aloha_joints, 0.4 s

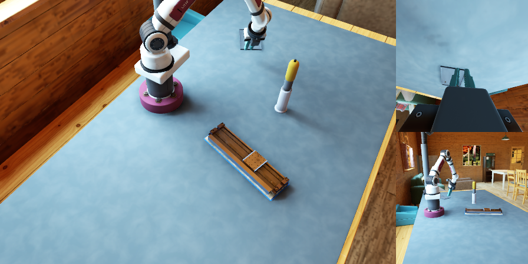R joints -51 39 109 39 41 51, 174 390 64, -28 37 -89, -79 -61 0, 11. Camera 606 -670 946, -33 51 -80, 84 55 0
[-0.896, 0.687, 1.901, 0.686, 0.717, 0.882, 0.14]

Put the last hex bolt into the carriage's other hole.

[-1.017, 0.865, 1.651, 0.878, 0.771, 0.859, 0.14]
